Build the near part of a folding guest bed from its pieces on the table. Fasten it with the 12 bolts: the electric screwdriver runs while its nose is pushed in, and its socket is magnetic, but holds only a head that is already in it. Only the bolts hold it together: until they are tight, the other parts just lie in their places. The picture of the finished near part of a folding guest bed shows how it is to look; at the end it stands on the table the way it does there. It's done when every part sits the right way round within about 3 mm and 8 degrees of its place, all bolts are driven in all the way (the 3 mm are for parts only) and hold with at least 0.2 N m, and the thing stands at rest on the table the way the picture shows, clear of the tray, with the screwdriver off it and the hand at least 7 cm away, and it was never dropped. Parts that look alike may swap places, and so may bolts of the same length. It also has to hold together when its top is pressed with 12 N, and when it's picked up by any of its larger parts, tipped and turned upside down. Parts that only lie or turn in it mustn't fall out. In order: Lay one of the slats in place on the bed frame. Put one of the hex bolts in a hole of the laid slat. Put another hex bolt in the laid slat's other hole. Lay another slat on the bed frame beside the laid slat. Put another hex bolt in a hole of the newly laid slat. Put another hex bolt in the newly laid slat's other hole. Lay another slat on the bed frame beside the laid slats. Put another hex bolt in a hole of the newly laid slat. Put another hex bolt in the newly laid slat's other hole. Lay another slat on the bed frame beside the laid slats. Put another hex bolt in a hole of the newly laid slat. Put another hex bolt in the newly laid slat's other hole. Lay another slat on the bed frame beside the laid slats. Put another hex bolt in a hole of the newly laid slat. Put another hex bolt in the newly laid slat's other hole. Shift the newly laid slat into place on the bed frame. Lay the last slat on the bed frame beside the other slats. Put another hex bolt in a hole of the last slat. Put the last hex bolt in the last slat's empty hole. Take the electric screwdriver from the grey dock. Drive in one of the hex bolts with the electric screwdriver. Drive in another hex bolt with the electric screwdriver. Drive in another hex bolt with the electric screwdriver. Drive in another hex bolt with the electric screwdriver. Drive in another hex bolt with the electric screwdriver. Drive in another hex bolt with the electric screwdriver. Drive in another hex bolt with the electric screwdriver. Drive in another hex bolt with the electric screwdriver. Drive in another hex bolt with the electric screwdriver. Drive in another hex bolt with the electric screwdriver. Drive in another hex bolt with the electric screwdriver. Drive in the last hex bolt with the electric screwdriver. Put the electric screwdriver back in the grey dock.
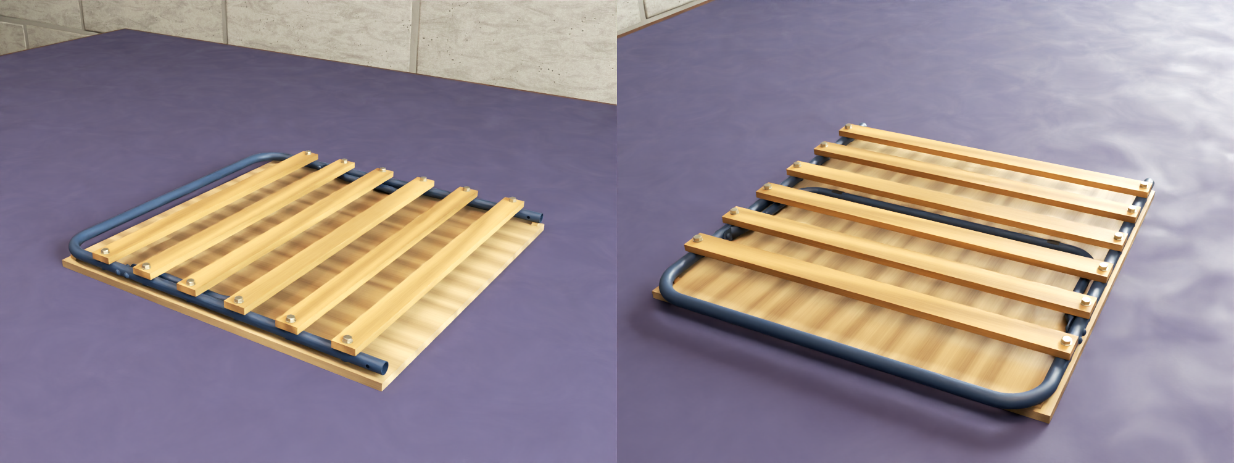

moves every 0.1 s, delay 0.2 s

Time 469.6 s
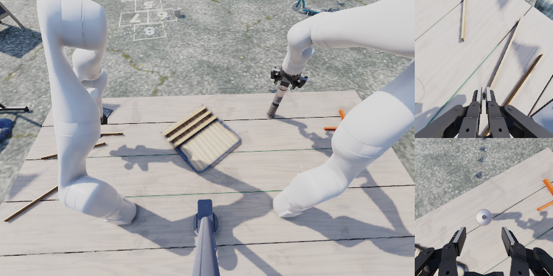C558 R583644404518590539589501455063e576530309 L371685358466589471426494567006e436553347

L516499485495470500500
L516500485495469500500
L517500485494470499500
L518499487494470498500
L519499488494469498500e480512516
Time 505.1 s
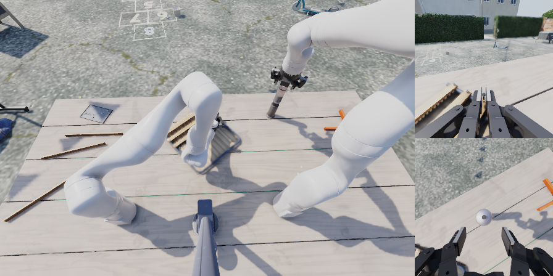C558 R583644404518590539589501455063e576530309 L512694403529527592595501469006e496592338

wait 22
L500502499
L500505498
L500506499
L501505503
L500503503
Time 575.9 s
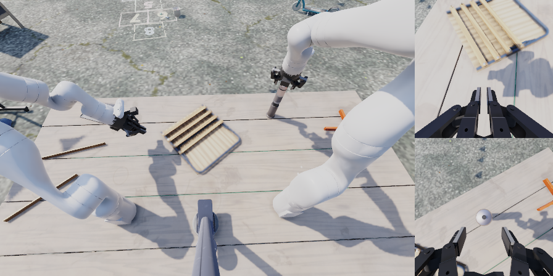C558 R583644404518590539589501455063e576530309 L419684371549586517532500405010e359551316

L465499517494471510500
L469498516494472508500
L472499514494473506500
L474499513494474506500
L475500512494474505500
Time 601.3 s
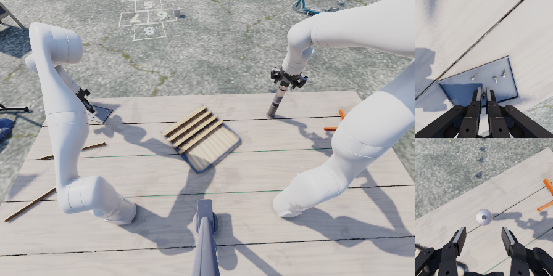C558 R583644404518590539589501455063e576530309 L347695415505600505425501566006e398576370

L548488520499528502500
L549490518499529502500
L550492516498530503500e533496499
L549492515498530504500
L548493515499530505500
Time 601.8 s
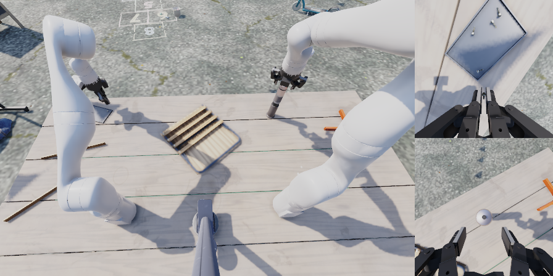C558 R583644404518590539589501455063e576530309 L371689424503600501466500594006e413572369

L547495512500529505500
L549496510500529506500
L549495509501530506500
L549496508501530507500
L547497505502529507500
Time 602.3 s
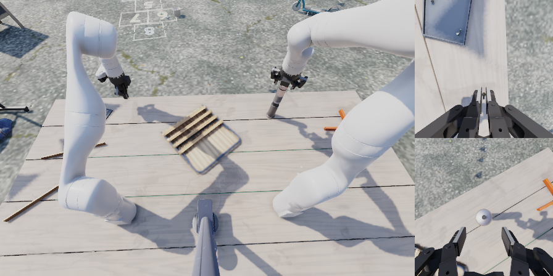C558 R583644404518590539589501455063e576530309 L397686430493600501520500598006e430569365

L549498503503529507500
L547497503505529507500
L548497501506529507500
L547498499506529507500
L547497498507529506500
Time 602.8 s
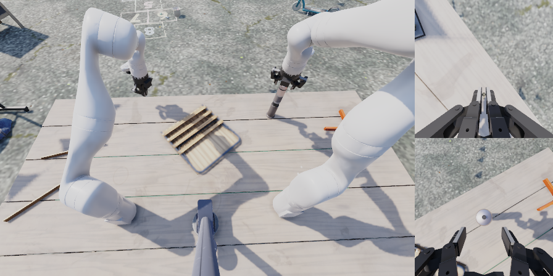C558 R583644404518590539589501455063e576530309 L421685431484598514567501574006e445563356

L545498496508528506500
L545498495509528505500
L546498494510528504500
L544499492511528503500
L544499491511528502500
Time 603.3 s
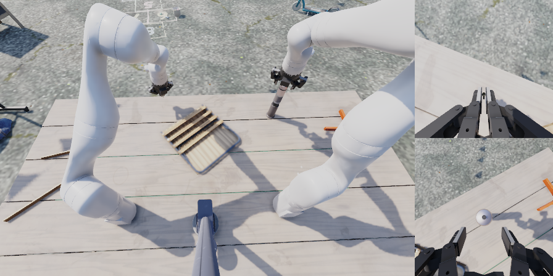C558 R583644404518590539589501455063e576530309 L445684429487593535595501531006e454556343

L543499491512527501500
L542500490512525499500
L540501488511524498500
L539501488511524498500
L539501487511524497500
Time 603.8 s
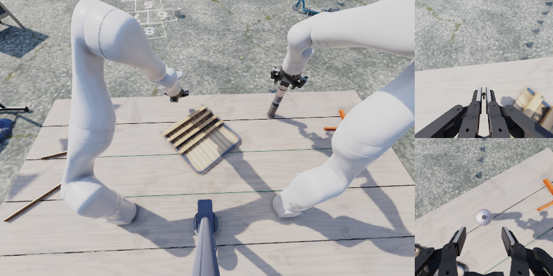C558 R583644404518590539589501455063e576530309 L467684423508583555599501484006e452551338

L538502485511524495500
L536504483510523494500e471508526
L535504482510523493500
L537505482510524492500
L540506480510525490500
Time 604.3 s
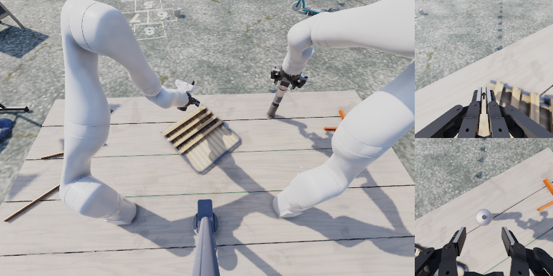C558 R583644404518590539589501455063e576530308 L487685415538570561583502445006e443554346

L541507476509526489500e466534545
L540506474508526488500e452542550
L536507476507524487500e445550550
L533508479506523487500e446556546
L527509483505519488500e456554537
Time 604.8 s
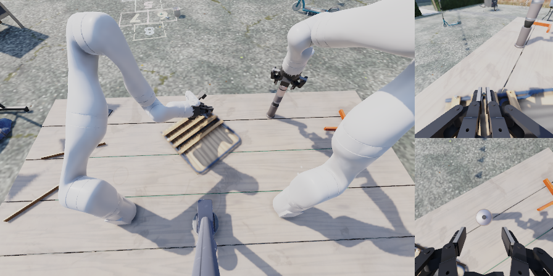C558 R583644404518590539589501455063e576530308 L508688402573551545552501414006e426571367

L521511485504515490500
L512513490502510493500
L504513495
L500509500
hold
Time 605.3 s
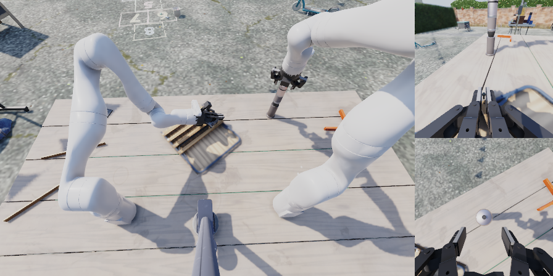C558 R583644404518590539589501455063e576530309 L518693395589536529531501405006e415591379

hold
L499501500500501500500
hold
hold
hold
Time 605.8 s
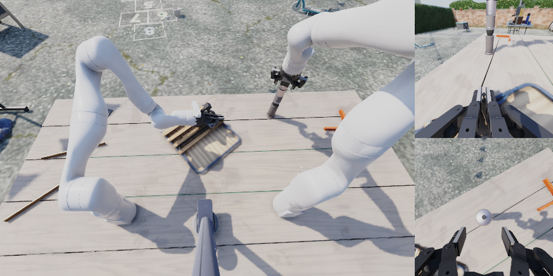C558 R583644404518590539589501455063e576530309 L518694395589536528530501405006e414592380

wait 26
L499503500
L498505500
L499505500
L502503501
L502502500
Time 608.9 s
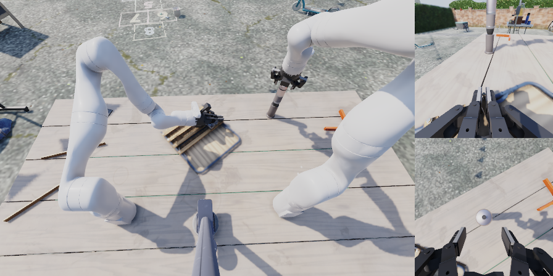C558 R583644404518590539589501455063e576530309 L517695395589536528530501405006e414594380

L500503499
hold
L499500500
hold
hold
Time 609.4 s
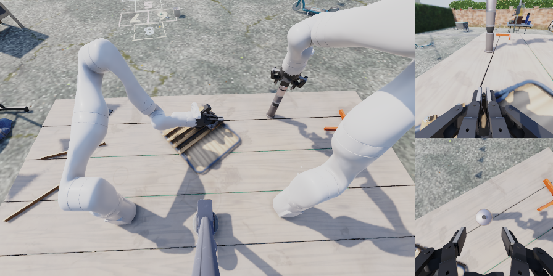C558 R583644404518590539589501455063e576530309 L518696395589536528530501405006e414594381

hold
hold
hold
hold
hold
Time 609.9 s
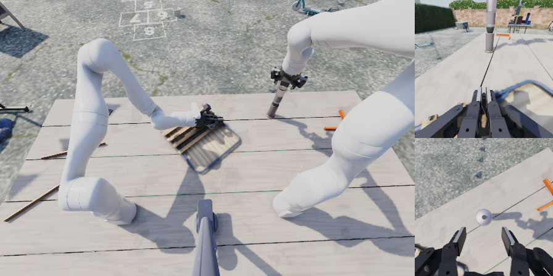C558 R583644404518590539589501455063e576530309 L518696395589536528530501405006e414594381

hold
hold
hold
hold
hold
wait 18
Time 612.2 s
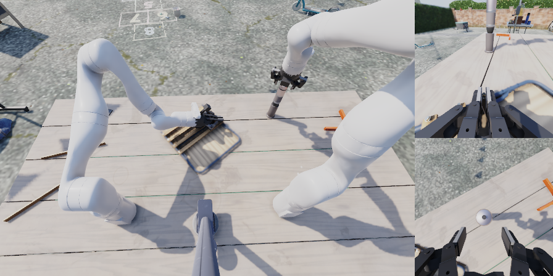C558 R583644404518590539589501455063e576530309 L518696395589536528530501405006e414594381

hold
hold
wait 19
L501500500
hold
L501500499500500500514
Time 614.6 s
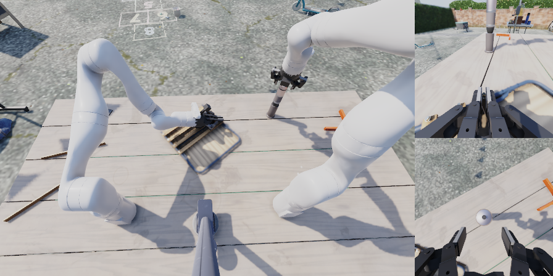C558 R583644404518590539589501455063e576530309 L518696395589536528530501405006e414594381

L500500499500500500504
hold
L500496500
L500490500
L494485501499499502500
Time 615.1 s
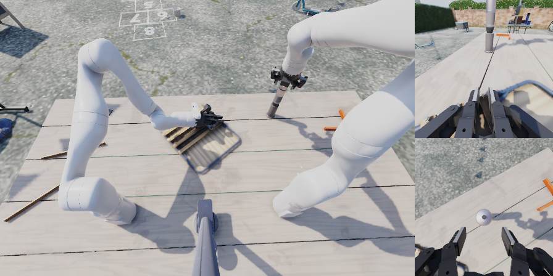C558 R583644404518590539589501455063e576530309 L518696395589536528530501405011e414594381

L485486502498499505500
L471487504497498509500
Re496500500 L459489505496497512500
L449490506495495515500
L445492506494494516522
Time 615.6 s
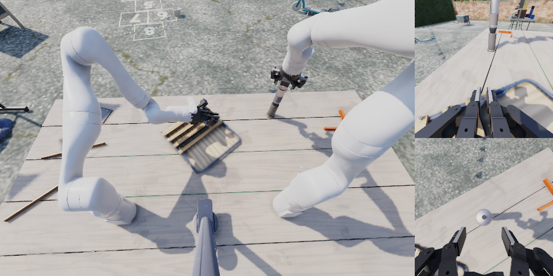C558 R583644404518590539589501455063e575530308 L507689396583547529533501406011e409578372

L444493505494493515500
L444496504493491515500
L444497502493490514500
L444497502493489513500e478476468
L447499502493489511500
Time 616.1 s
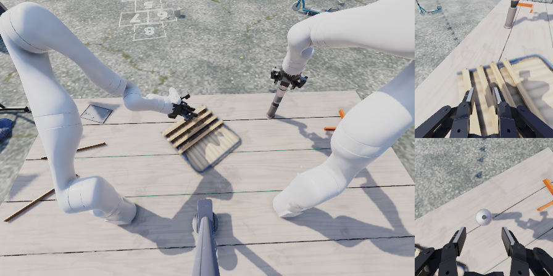C558 R583644404518590539589501455063e575530308 L478685398563570533546501411033e397558354

L457499501494490509500
L461500501494490508500
L459500500494488508500e465502485
L453501499493486509500e472500483
R500500500 L450499498492484508500
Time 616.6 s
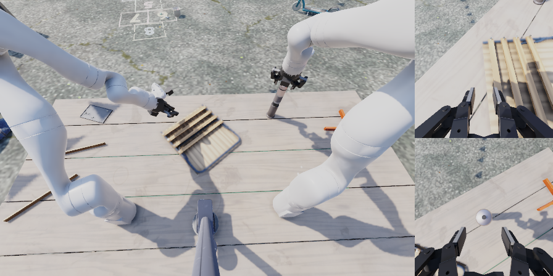C558 R583644404518590539589501455063e575530308 L453685399543583536563501423033e381554343

L446499497491481508500
L444499496491479507500
L444500494491478506500
L442501493490476505500e493494485
L444502491490475504500
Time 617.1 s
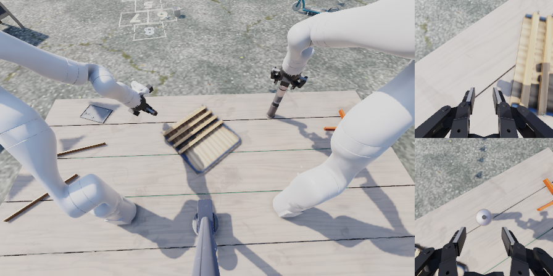C558 R583644404518590539589501455063e575530308 L425684396519592533586501449033e374551333

L445501490491473503500e496496488
L447500490491472503500
L445501490492471502500
L446502490492470500500
L446502489493470499500e489503494
